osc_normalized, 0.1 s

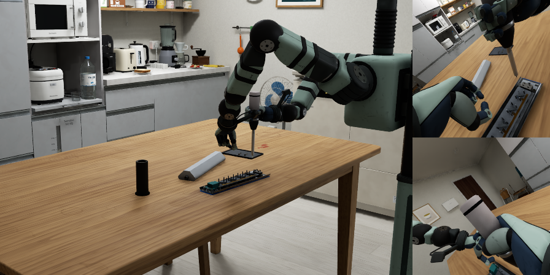R 422 199 999, -35 94 3, 94 35 3, 0, tips 12 42 99, 18 42 102, 4 30 97, -10 36 99. L 450 268 879, -12 -29 -95, -92 40 0, 2, tips 14 -29 90, 15 -50 91, 6 -37 62, -9 -34 55. Base. Camera -592 1675 1326, 62 -75 -23, -77 -64 1

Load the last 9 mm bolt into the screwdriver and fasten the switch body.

[0.000, 0.000, 0.000, 0.000, 0.000, 0.000, 1.00, 0.000, 0.000, 0.000, 0.000, 0.000, 0.000, 0.000, 0.000, 0.000, 0.000, 0.000, 0.000, 0.000, 0.000, 0.000, 0.000, 0.000, 0.000, 0.95, 0.000, 0.000, 0.000, 0.000, 0.000, 0.000, 0.000, 0.000, 0.000, 0.000, 0.000, 0.000, 0.000, 0.000, 0.000]
